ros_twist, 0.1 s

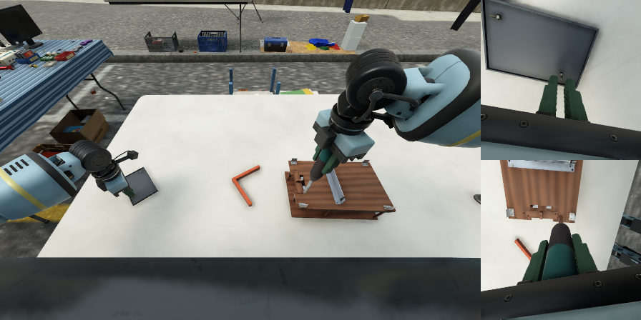R 419 -205 265, 0 -1 -100, -96 -27 0, 33. L 455 403 40, 0 0 -100, -76 -65 0, 11. Base. Camera 159 0 604, 62 0 -78, 0 -100 0

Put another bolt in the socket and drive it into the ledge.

right_twist: {linear: {x: 0.036, y: -0.009, z: 0.013}, angular: {x: 0.00, y: 0.00, z: 0.00}}
right_gripper: {position: 0.000}
left_twist: {linear: {x: 0.000, y: 0.000, z: 0.000}, angular: {x: 0.00, y: 0.00, z: 0.00}}
left_gripper: {position: 0.012}
cmd_vel: {linear: {x: 0.000, y: 0.000}, angular: {z: 0.00}}
